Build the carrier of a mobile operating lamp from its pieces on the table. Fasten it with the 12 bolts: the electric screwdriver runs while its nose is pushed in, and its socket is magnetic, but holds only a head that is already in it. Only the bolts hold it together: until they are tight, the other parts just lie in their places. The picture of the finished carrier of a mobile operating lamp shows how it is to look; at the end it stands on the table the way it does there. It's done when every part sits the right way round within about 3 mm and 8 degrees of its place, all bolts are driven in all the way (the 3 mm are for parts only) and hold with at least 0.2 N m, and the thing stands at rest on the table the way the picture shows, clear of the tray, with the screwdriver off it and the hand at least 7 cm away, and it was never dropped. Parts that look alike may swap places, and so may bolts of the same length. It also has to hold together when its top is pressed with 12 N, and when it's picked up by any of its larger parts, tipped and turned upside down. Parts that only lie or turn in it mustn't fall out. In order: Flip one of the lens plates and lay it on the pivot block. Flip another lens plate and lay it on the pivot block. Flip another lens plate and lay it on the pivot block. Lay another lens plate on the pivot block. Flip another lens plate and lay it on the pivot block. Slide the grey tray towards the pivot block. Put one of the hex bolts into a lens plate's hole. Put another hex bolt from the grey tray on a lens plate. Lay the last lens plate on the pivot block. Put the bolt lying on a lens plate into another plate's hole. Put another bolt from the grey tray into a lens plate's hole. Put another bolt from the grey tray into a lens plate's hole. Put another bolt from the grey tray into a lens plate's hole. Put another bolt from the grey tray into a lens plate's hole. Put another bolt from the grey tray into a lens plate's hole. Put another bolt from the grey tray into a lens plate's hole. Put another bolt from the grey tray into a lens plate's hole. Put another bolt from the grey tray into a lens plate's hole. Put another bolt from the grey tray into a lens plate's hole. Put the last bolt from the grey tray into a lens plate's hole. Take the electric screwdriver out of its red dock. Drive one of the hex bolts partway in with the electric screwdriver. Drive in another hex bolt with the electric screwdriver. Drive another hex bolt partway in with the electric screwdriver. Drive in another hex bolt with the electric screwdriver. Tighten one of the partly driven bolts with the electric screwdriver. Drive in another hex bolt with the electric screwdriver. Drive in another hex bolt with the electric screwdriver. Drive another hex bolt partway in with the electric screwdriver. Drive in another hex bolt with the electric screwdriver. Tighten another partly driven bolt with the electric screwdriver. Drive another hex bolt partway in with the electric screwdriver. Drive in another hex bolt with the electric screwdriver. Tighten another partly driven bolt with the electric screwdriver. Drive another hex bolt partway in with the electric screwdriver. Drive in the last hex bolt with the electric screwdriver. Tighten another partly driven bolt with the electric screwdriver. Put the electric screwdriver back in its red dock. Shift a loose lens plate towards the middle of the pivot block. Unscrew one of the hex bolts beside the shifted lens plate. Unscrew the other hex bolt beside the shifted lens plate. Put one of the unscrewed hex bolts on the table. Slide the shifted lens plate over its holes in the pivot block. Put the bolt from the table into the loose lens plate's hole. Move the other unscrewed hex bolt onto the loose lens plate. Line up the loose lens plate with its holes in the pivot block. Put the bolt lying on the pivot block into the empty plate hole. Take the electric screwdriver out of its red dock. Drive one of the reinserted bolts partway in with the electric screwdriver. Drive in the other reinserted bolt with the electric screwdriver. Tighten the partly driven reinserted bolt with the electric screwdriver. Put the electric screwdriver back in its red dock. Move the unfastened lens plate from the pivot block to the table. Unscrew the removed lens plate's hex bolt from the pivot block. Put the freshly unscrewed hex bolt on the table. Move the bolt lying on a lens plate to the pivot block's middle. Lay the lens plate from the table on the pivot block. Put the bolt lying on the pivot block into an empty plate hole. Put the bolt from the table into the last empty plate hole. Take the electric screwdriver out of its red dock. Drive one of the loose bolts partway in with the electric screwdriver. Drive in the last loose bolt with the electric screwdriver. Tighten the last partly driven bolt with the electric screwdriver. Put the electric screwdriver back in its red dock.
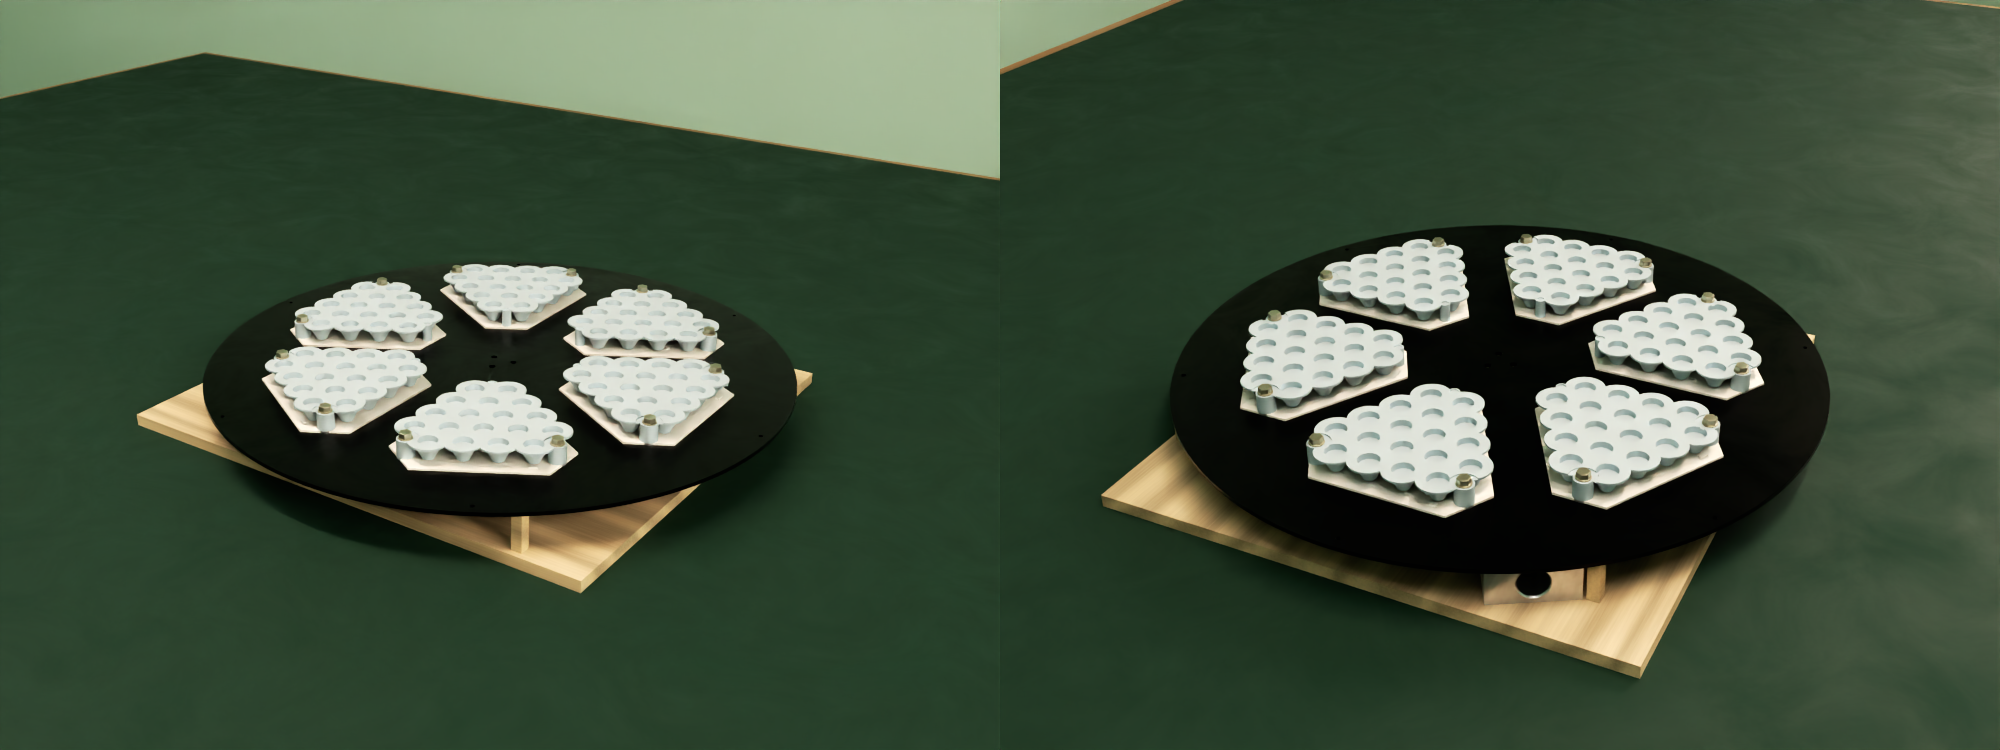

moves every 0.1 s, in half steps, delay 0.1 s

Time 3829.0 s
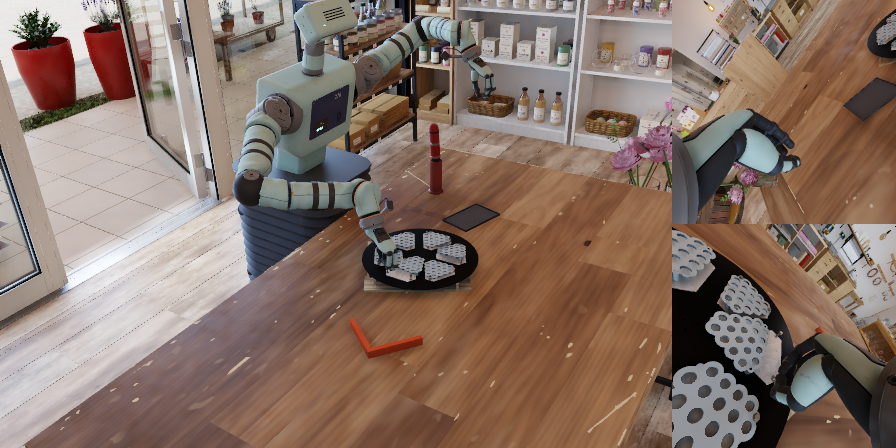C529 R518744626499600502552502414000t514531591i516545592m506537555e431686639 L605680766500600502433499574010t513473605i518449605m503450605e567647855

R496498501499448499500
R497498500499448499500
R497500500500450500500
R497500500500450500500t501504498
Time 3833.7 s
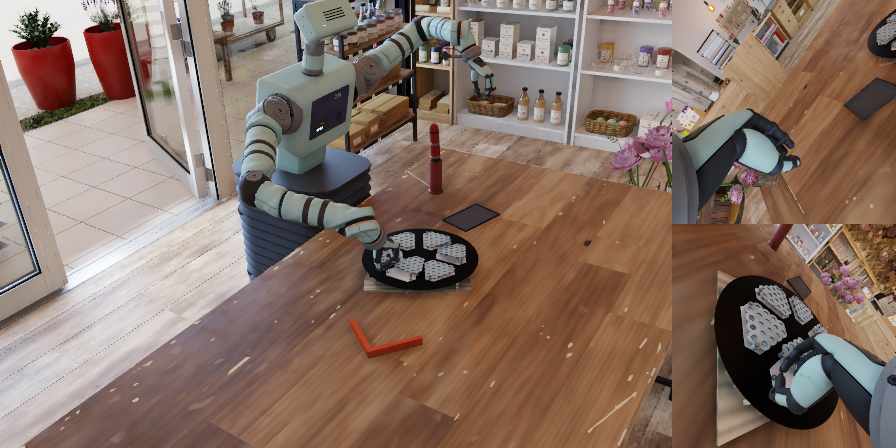C529 R515744625499600499579502561003t514527590i516550592m506537555e436688639 L605680766500600502433499574010t513473605i518449605m503450605e567647855

Ri499503500m500500505
Rm500500504
hold
hold
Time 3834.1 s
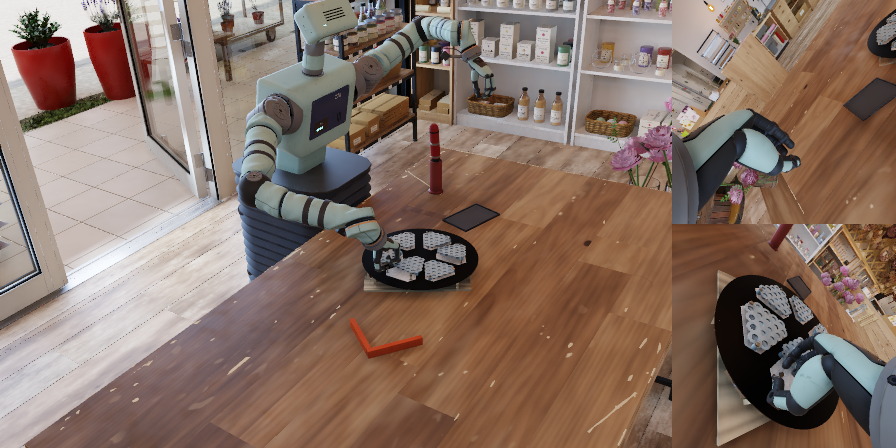C529 R515744625499600499579502561008t514525590i515554592m506537561e436688639 L605680766500600502433499574010t513473605i518449605m503450605e567647855

hold
hold
hold
hold
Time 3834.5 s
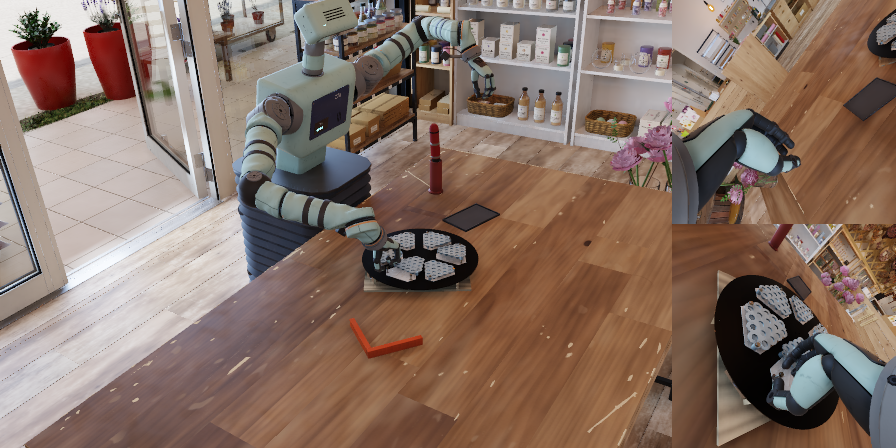C529 R515745625499600499579502561008t514525590i515554592m506537562e436688639 L605680766500600502433499574010t513473605i518449605m503450605e567647855

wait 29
R499496501500508500500
R499496501500526500500
R497496500500546500500
R497496500500566500500
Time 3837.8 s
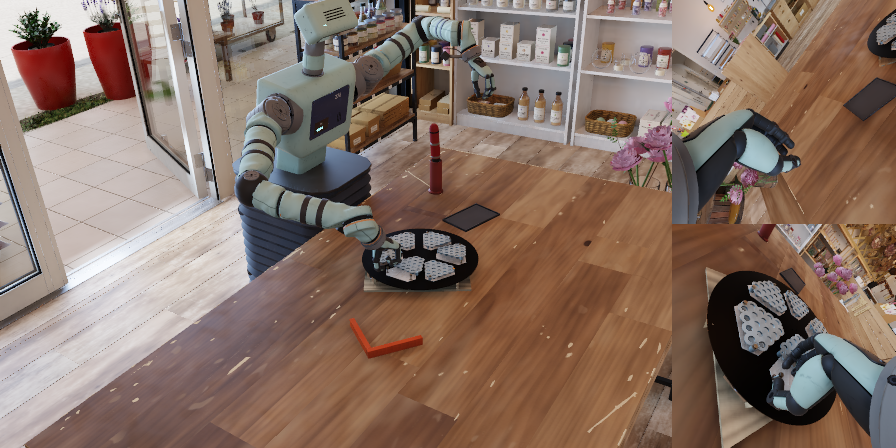C529 R516744625498600499590502544008t514525590i515554592m506537562e432687639 L605680766500600502433499574010t513473605i518449605m503450605e567647855

R499496501500578500500
R500496500499580499500
R500496500499580499500
R497496503500580500500
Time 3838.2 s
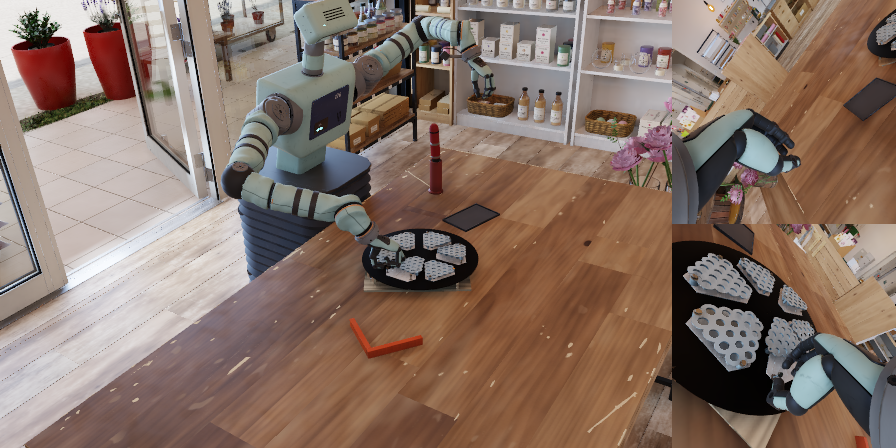C529 R516744626498600500599502485008t514525590i515554592m506537562e426680639 L605680766500600502433499574010t513473605i518449605m503450605e567647855

R497496503500580500500
R500496500499582499500
R500496500499582499500
R500496500499582499500
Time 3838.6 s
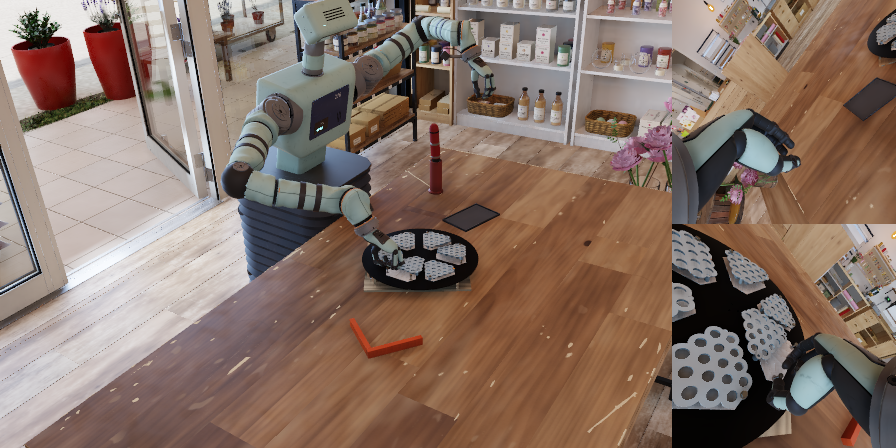C529 R517744626499600502572502431008t514525591i515554592m506537562e428682639 L605680766500600502433499574010t513473605i518449605m503450605e567647855

R499498499499582501500
R497498500499582501500e557522498
R499498501499572501500
R499496501499554501500
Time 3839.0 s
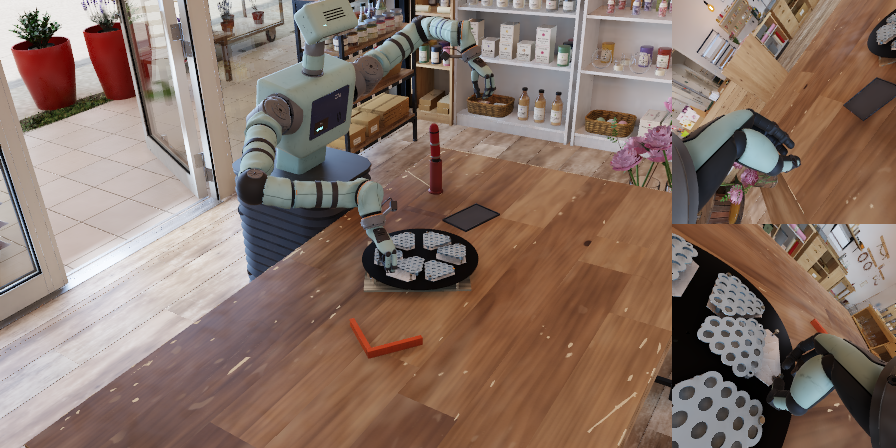C529 R518744626501600502520502402008t514525591i515554592m506537562e438687639 L606680766500600502433499574010t513473605i518449605m503450605e567647855

R497494500499536501500
hold
hold
hold
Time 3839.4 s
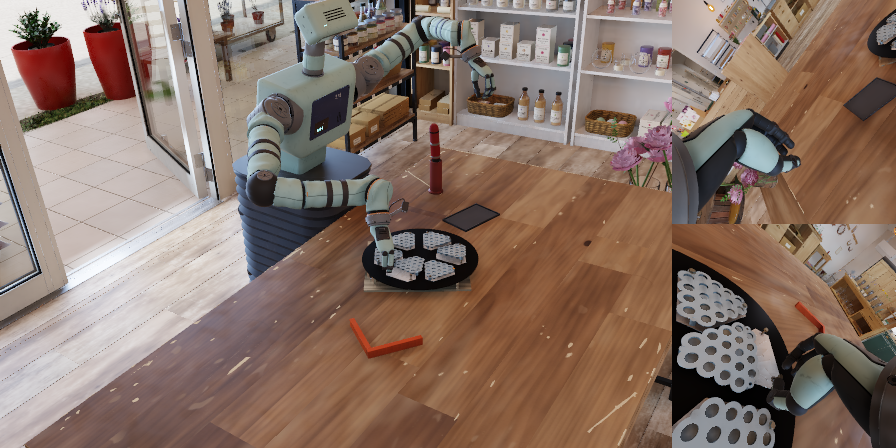C529 R518744626501600501505501400008t514525591i515554592m506537562e441688639 L605680766500600502433499574010t513473605i518449605m503450605e567647855

R499498501
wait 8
Rt500505500i500495500
R496498501
Ri500495500
R497496503i500495500
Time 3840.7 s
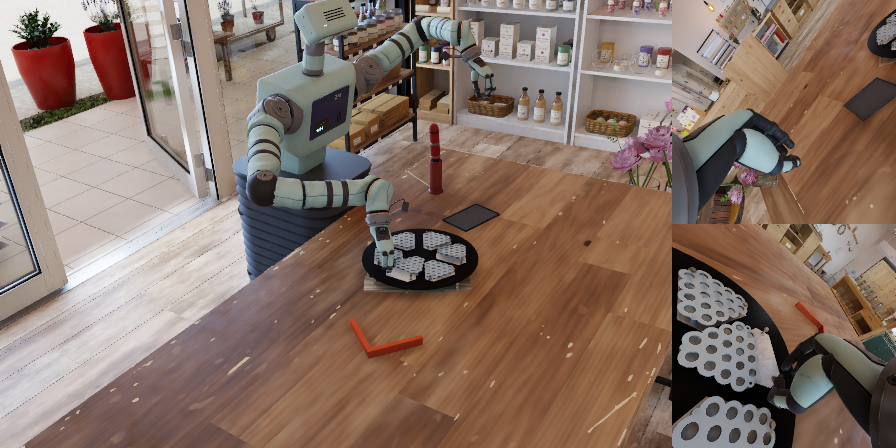C529 R518744626501600501505501400002t514528591i515550592m506537562e441688639 L605680766500600502433499574010t513473605i518449605m503450605e567647855

Ri500495500
Rt500502500i501495500
Rt500503500i501495500
Rt500504500i500500499
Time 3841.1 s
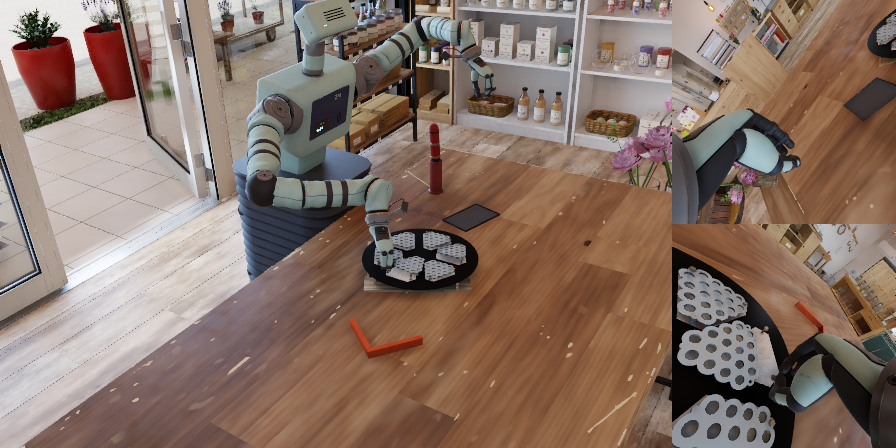C529 R518744626501600501505501400000t514530591i516546592m506537562e441688639 L605680766500600502433499574010t513473605i518449605m503450605e567647855

Rt500504500i500501499
R497500503t500500499i500498499
Rt501502498i501494498m500500499
Rm500500497
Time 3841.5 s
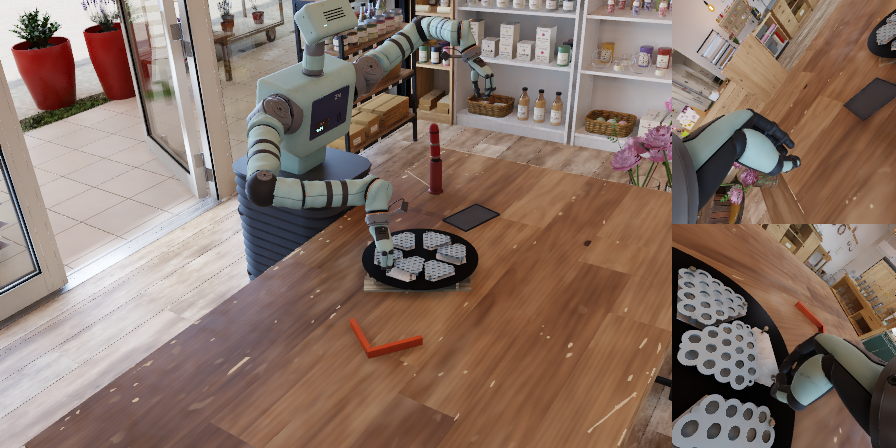C529 R518744626501600501505501400000t514532591i516546592m506537562e441688639 L605680766500600502433499574010t513473605i518449605m503450605e567647855

R500498503501496501500
R500498503500486500500m500500497
R500500503500472500500m500500497
R500500503500458500500
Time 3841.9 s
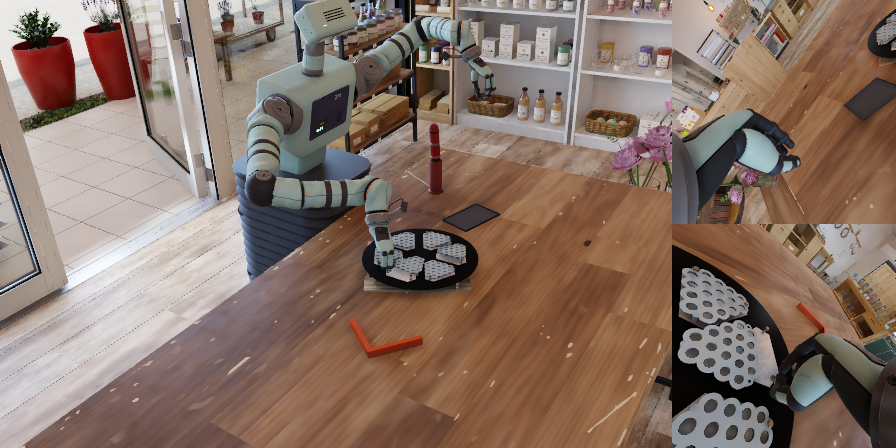C529 R518744626500600501512501401000t515531591i516545592m506537559e439687639 L605680766500600502433499574010t513473605i518449605m503450605e567647855

R499500501500450500500m500500497
R499500501500448500500
R499500501501448499500
R497498503501448499500t500504498
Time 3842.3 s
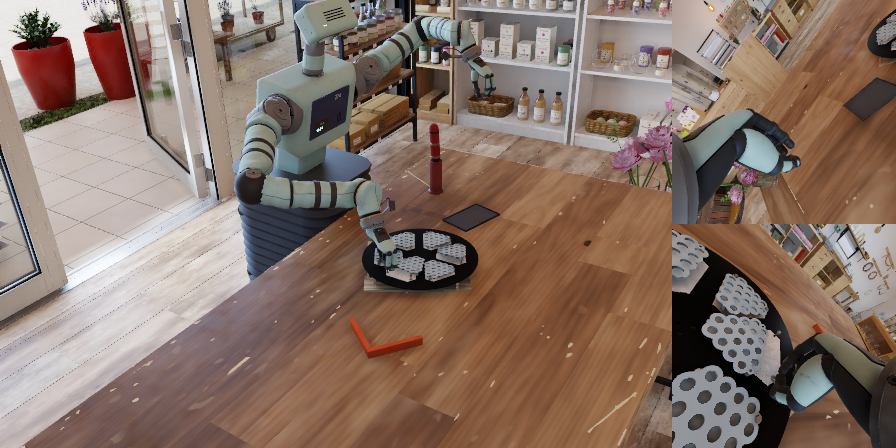C529 R518744626499600501548502412000t515531591i516545592m506537555e432685639 L605680766500600502433499574010t513473605i518449605m503450605e567647855

R497498503500448500500
R497498503500448500500
R497498503501448499500
R497500503501448499500
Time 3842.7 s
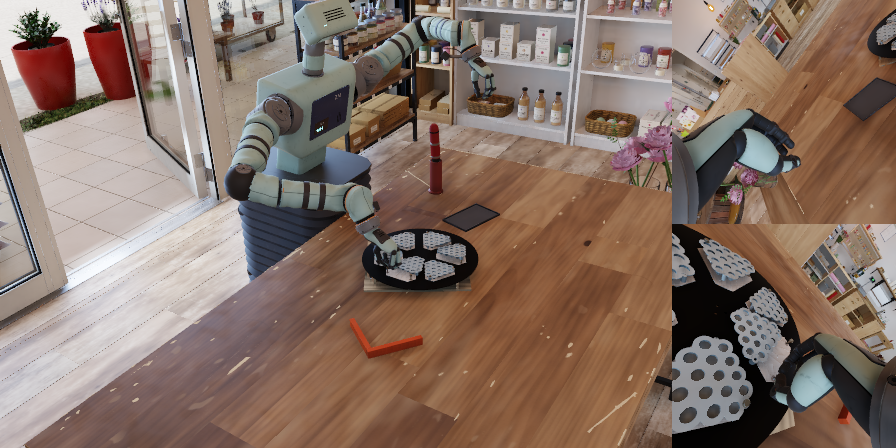C529 R517744626498600501578502437000t514531591i516545592m506537555e427681639 L605680766500600502433499574010t513473605i518449605m503450605e567647855

R497500503500448500500
R496500501500448500500
R496500501501448499500
R499500501501448499500
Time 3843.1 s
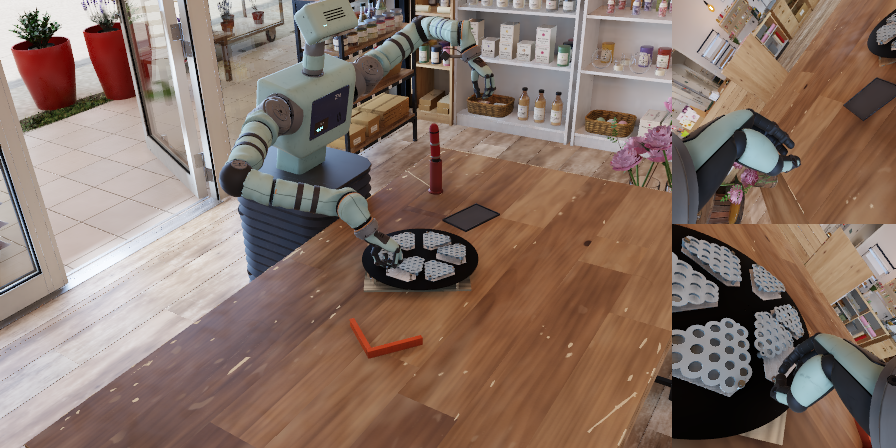C529 R517744626498600501596502472000t514531591i516545592m506537555e426679639 L606680766500600502433499574010t513473605i518449605m503450605e567647855

R499500501499448499500
R497500500499448499500
R497498500500448500500i500496498
R499498501500448500500
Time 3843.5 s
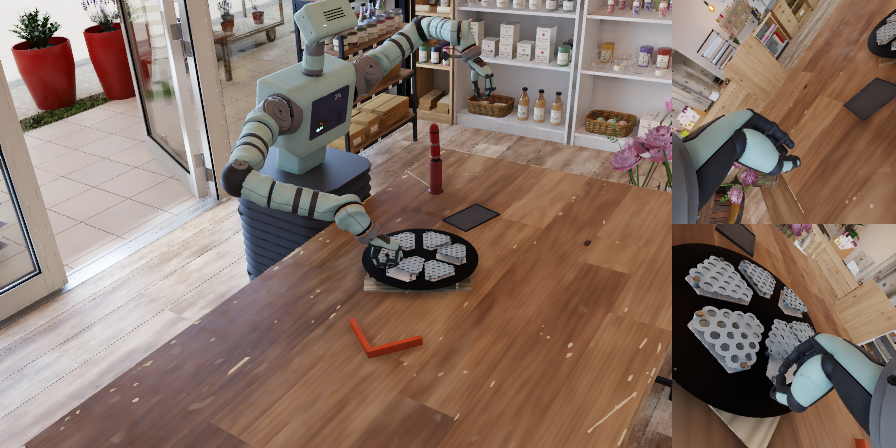C529 R516744626498600500599502511000t514531591i516545592m506537555e428682639 L605680766500600502433499574010t513473605i518449605m503450605e567647855

R499500501501448499500
R499500501500448500500
R499498501500452500500
R500498503500464500500
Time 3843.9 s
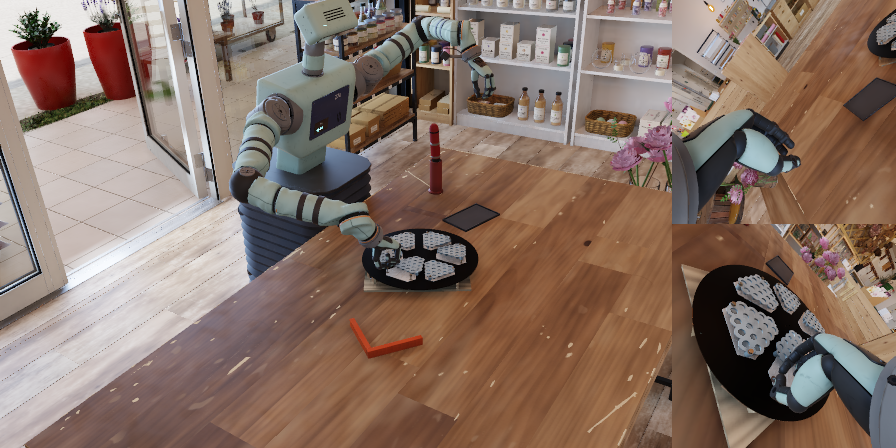C529 R516744626499600499587502549000t514531591i516545592m506537555e434686639 L605680766500600502433499574010t513473605i518449605m503450605e567647855

R499498501500476500500
Rt501504498i501496499
hold
hold
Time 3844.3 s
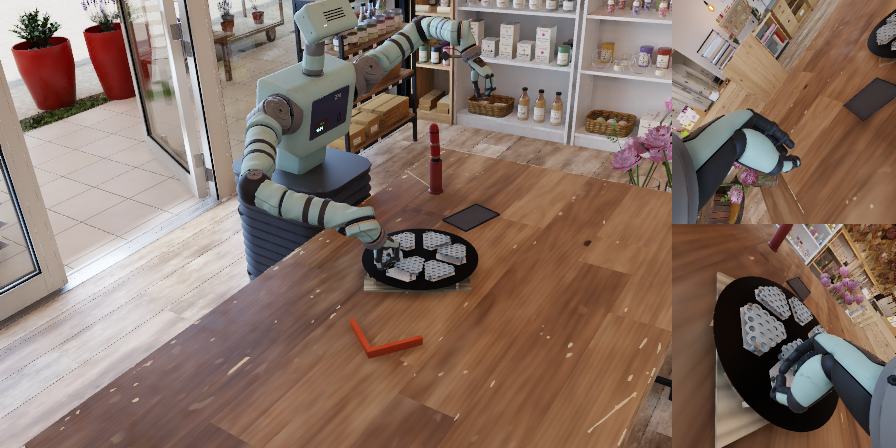C529 R516744626499600499579501561000t514531591i516545592m506537555e436687639 L605680766500600502433499574010t513473605i518449605m503450605e567647855

R499498501
hold
hold
hold
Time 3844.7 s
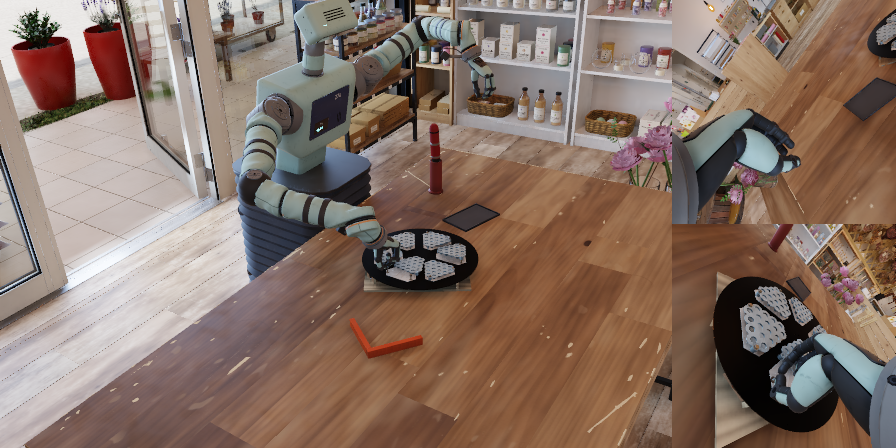C529 R516744626499600499579501561000t514531591i516544592m506537555e436687639 L605680766500600502433499574010t513473605i518449605m503450605e567647855

hold
R497500500
hold
hold
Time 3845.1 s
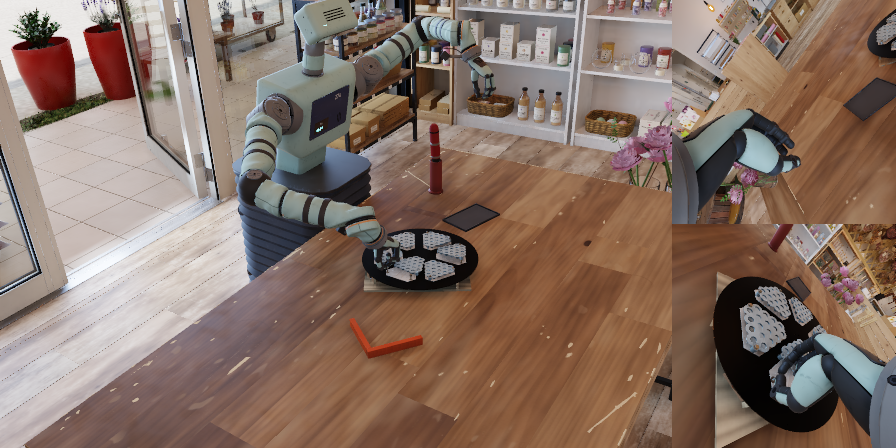C529 R516744626499600499579501561000t514531591i516544592m506537555e436687639 L605680766500600502433499574010t513473605i518449605m503450605e567647855

hold
hold
hold
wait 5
Rt502505498i500497499
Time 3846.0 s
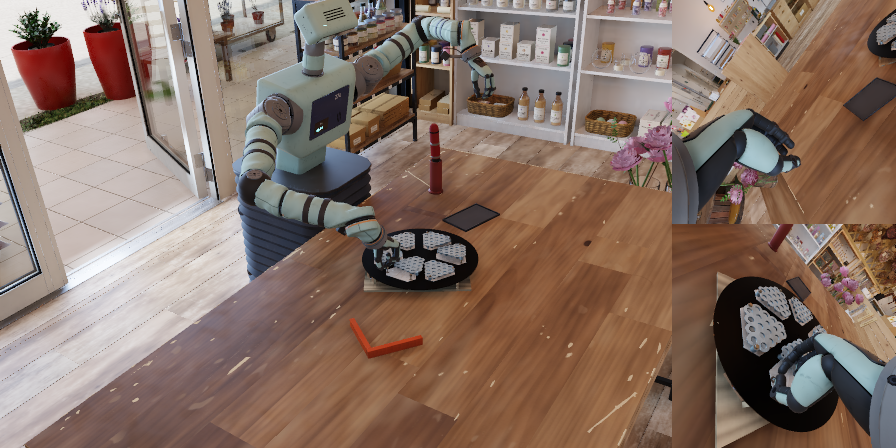C529 R516744626499600499579501561000t514531591i516544592m506537555e436687639 L605680766500600502433499574010t513473605i518449605m503450605e567647855

hold
hold
R497500500
hold
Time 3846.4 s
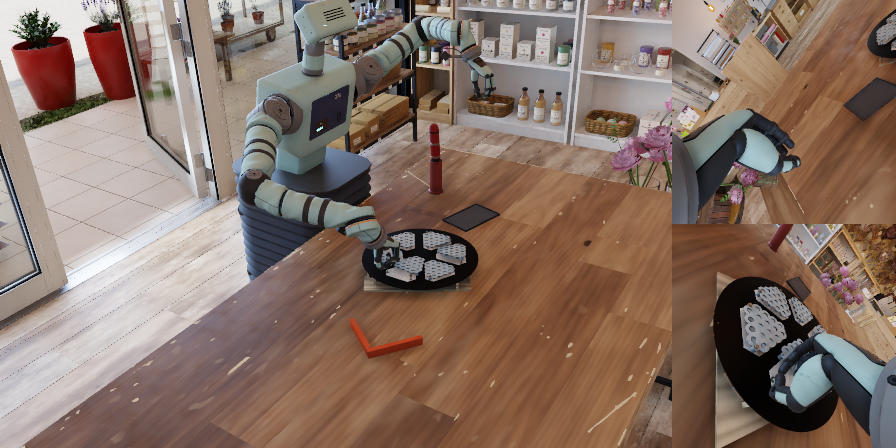C529 R516744626499600499579501561000t515531591i516544592m506537555e436687639 L605680766500600502433499574010t513473605i518449605m503450605e567647855

hold
hold
hold
hold
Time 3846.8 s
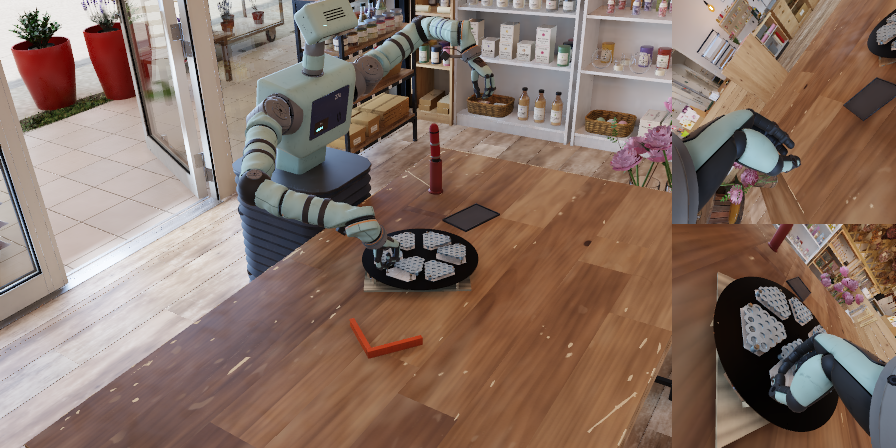C529 R516744626499600499579501561000t515531591i516544592m506537555e436687639 L605680766500600502433499574010t513473605i518449605m503450605e567647855

Rt500505497
hold
hold
hold
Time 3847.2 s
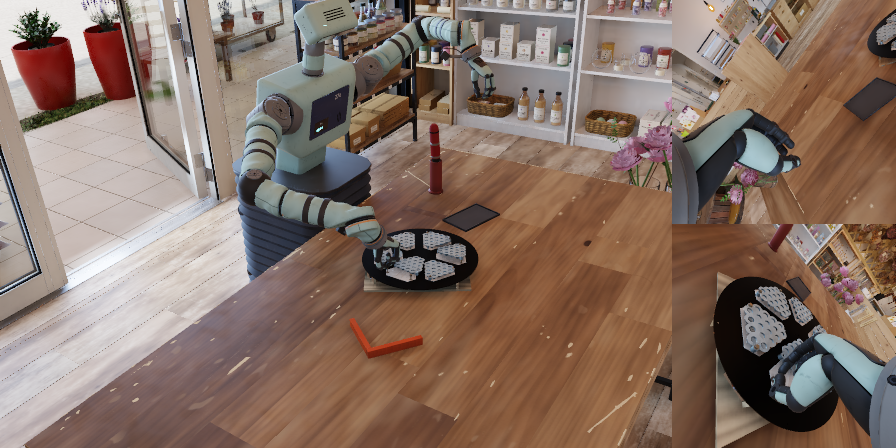C529 R516744626499600499579501561000t515531591i516544592m506537555e436687639 L605680766500600502433499574010t513473605i518449605m503450605e567647855

hold
hold
hold
hold
hold
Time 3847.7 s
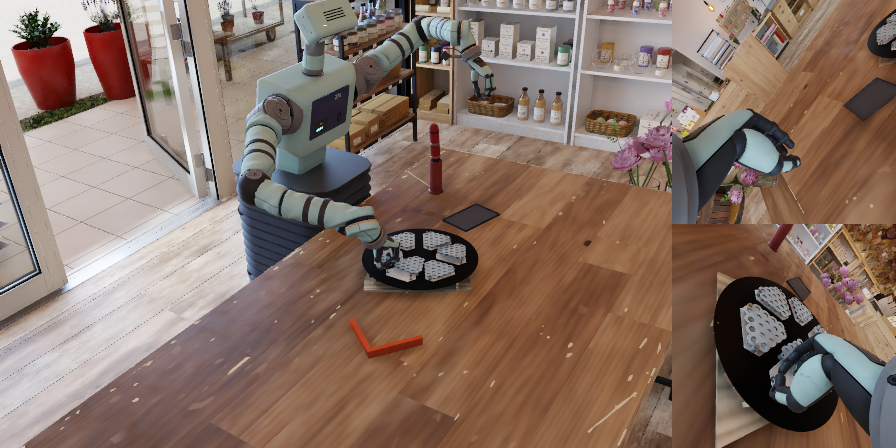C529 R516744626499600499579501561000t515531591i516544592m506537555e436687639 L605680766500600502433499574010t513473605i518449605m503450605e567647855

hold
hold
hold
hold
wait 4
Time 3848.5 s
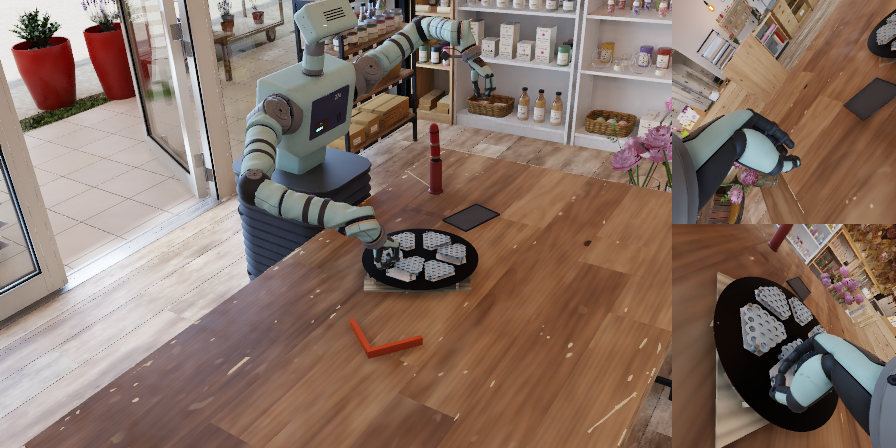C529 R516744626499600499579501561000t515531591i516544592m506537555e436687639 L605680766500600502433499574010t513473605i518449605m503450605e567647855

hold
hold
hold
hold
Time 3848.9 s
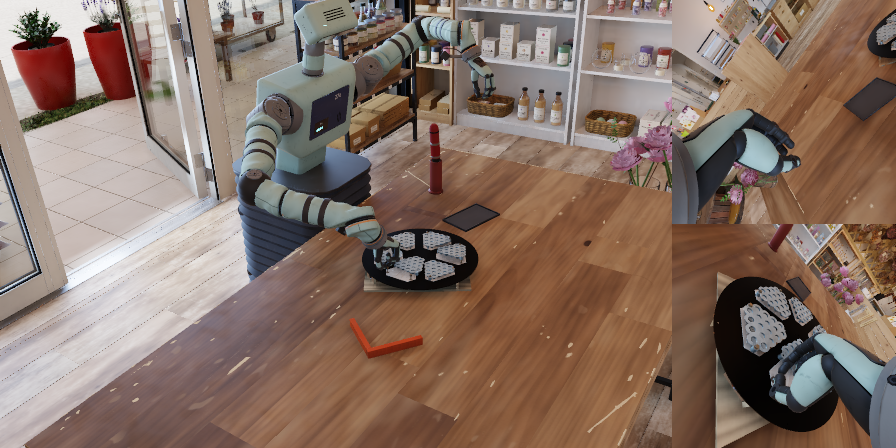C529 R516744626499600499579501561000t515531591i516544592m506537555e436687639 L605680766500600502433499574010t513473605i518449605m503450605e567647855

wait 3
Rt500504498i500498499
R499500501t500503498m500500501
hold
R499498501m500500502
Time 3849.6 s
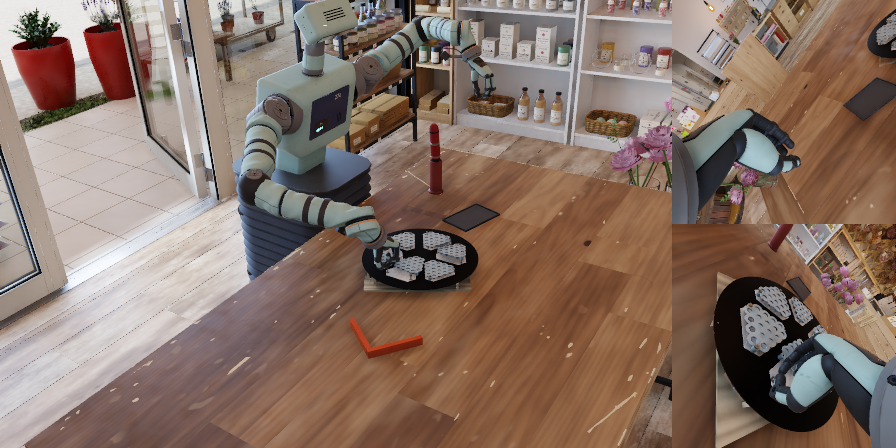C529 R516744626499600499579501561000t515531590i516545592m506537555e436687639 L605680766500600502433499574010t513473605i518449605m503450605e567647855

R499496501
hold
R500496500t500502499m500500501
R500494500
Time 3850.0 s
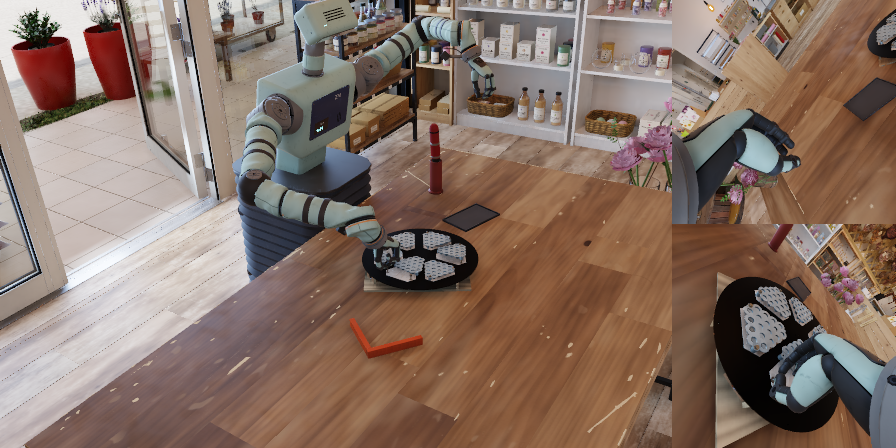C529 R516744626499600499579501561000t515531590i516545592m506537557e436687639 L605680766500600502433499574010t513473605i518449605m503450605e567647855

hold
R499494501m499500501
hold
R499494501
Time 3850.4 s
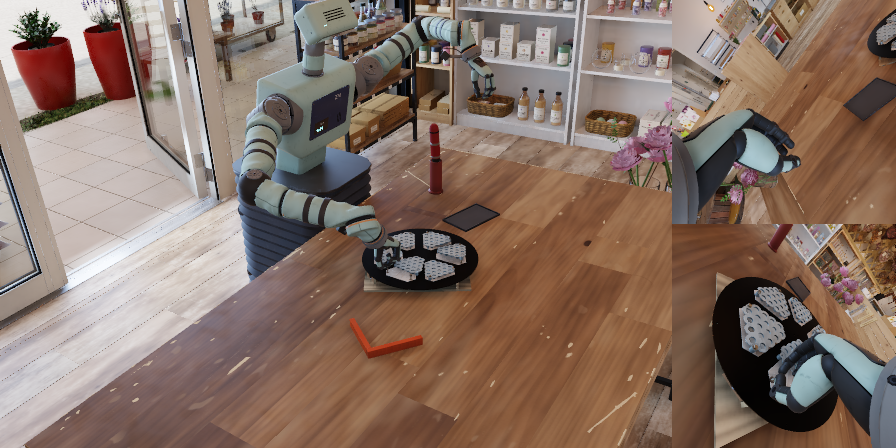C529 R516743626499600499579501561000t515532590i516543592m505536558e436687639 L605680766500600502433499574010t513473605i518449605m503450605e567647855

Rt500501500m500500501
Ri500499499
hold
hold
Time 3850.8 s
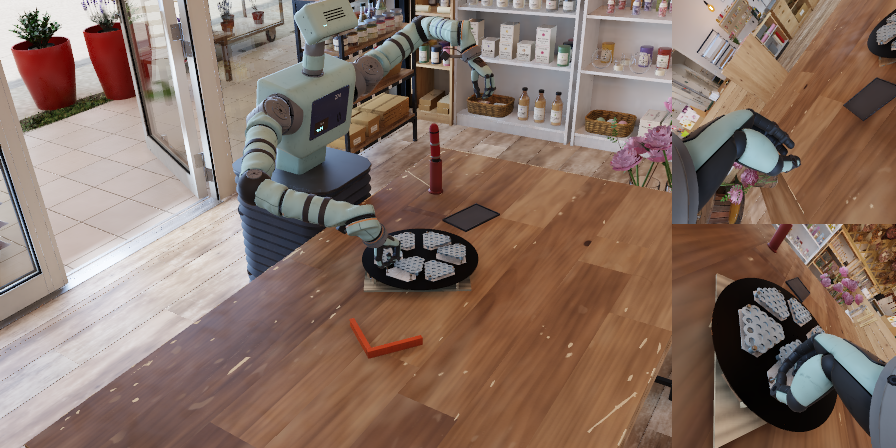C529 R516743626499600499579501561000t515532590i516543592m505536559e436687639 L605680766500600502433499574010t513473605i518449605m503450605e567647855

hold
hold
hold
hold
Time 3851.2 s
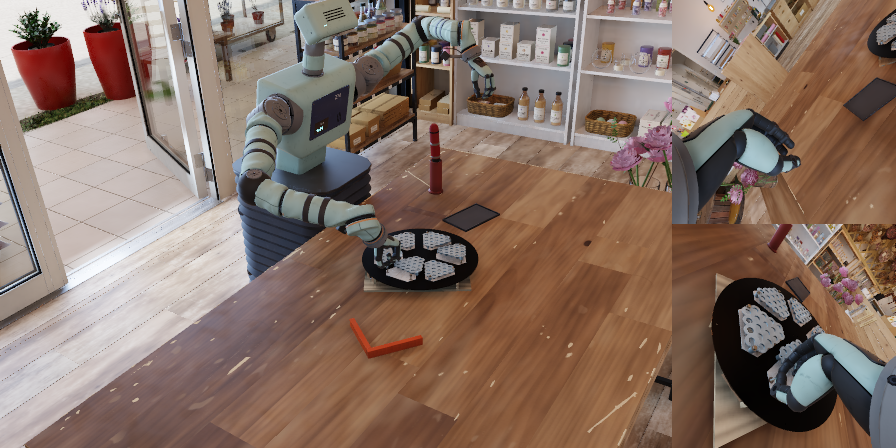C529 R516743626499600499579501561000t515532590i516543591m505536559e436687639 L605680766500600502433499574010t513473605i518449605m503450605e567647855

hold
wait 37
Rt500498500i500503500m500500501
Rt500494501i499508501m500500502
Rt500492501i499511500m500500504
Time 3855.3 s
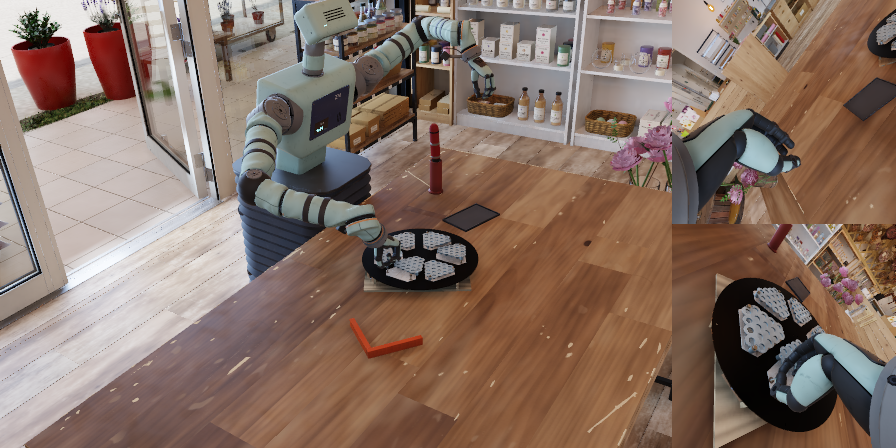C529 R516743626499600499579501561000t515531590i516546591m505536560e436687639 L605680766500600502433499574010t513473605i518449605m503450605e567647855

Rm500500502
Ri499505500m500500502
hold
hold
hold
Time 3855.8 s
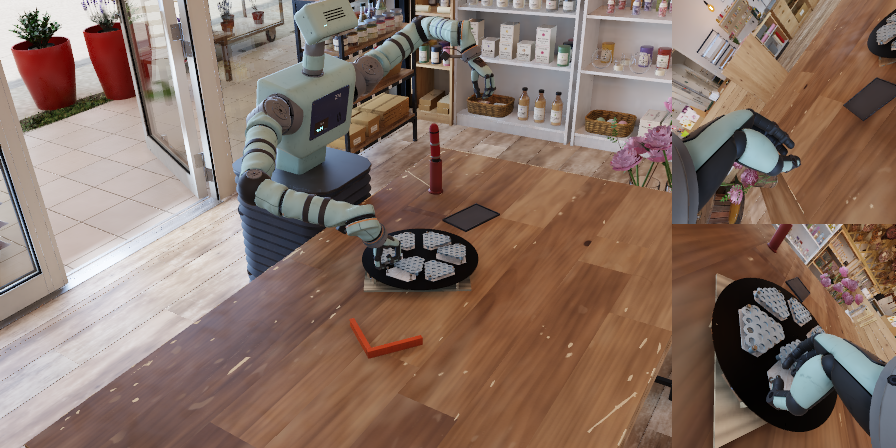C529 R516743626499600499579501561008t515524591i514555592m505536562e436687639 L605680766500600502433499574010t513473605i518449605m503450605e567647855

hold
R497496503500504500500
R496498501500520500500e490488498
R497498500500540500500
R497496500500560500500
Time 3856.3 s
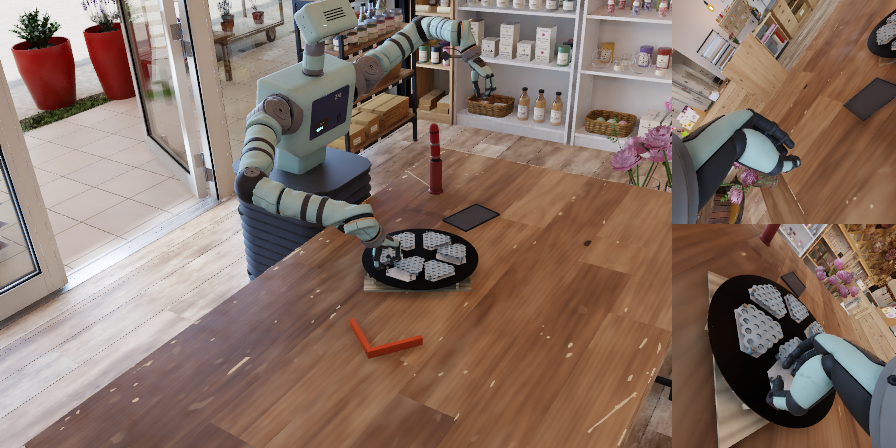C529 R516743626498600499588502547008t515524591i514555592m505536562e433684639 L605680766500600502433499574010t513473605i518449605m503450605e567647855

R497496500500572500500
R499498501500578500500
R499498501499578499500
R499496501499578499500
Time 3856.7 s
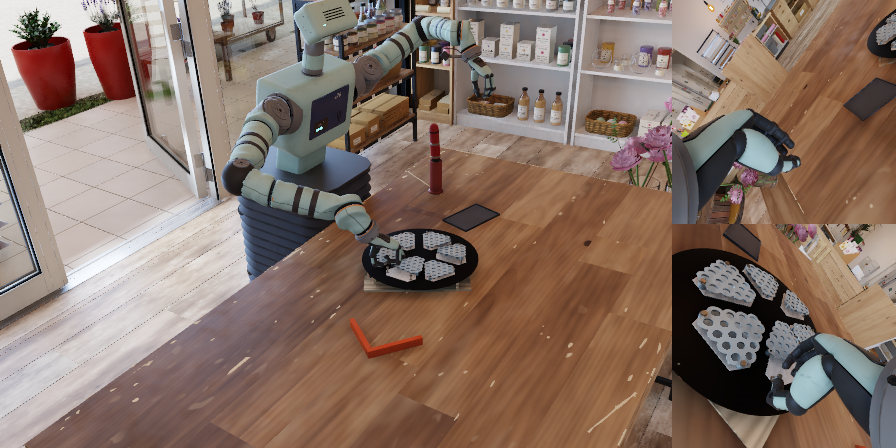C529 R516743626498600500600502491008t515524591i514555592m505536562e426677639 L605680766500600502433499574010t513473605i518449605m503450605e567647855

R499496501500578500500
R500498500500580500500
R500498500499580499500
R499498499499580499500
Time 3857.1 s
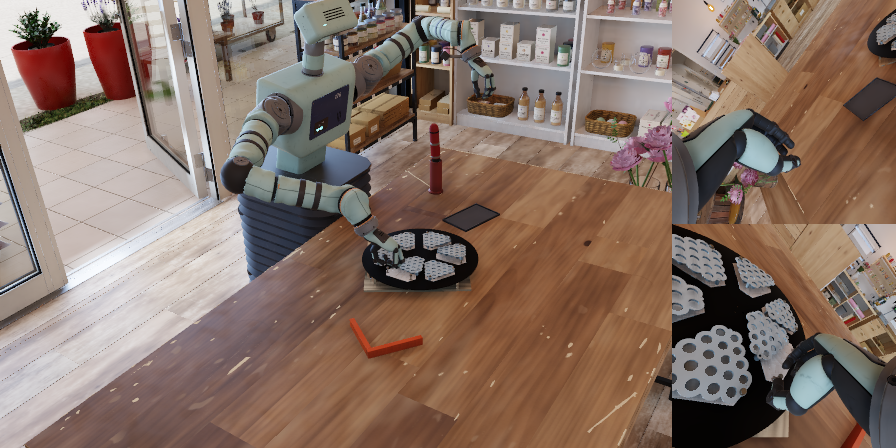C529 R517743627499600502577502436008t515524591i514555592m505536562e428679639 L605680766500600502433499574010t513473605i518449605m503450605e567647855

R496498499499576501500
R497498500499560501500
R500496500499540501500
R499498501499520501500
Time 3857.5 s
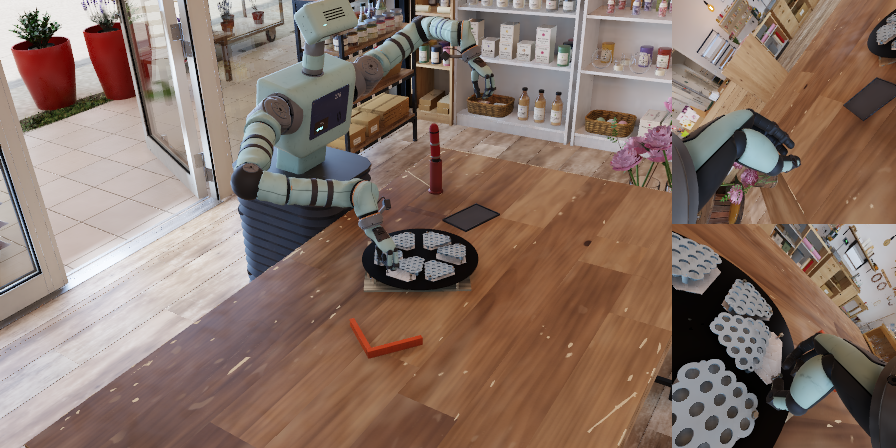C529 R518743626500600502541502409008t515524591i514555592m505536562e434683638 L606680766500600502433499574010t513473605i518449605m503450605e567647855

R497498500
hold
hold
hold
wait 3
